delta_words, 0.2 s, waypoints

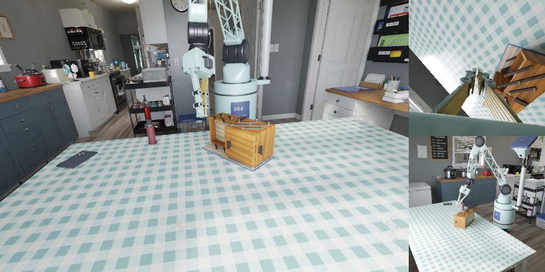R -25 218 765, 0 88 -47, 63 37 68, 6. Base. Camera 430, -2 39 92, 100 6 0

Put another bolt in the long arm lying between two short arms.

R right 52 down 3 tipaway 3 cw 3 tipright 5 close 5
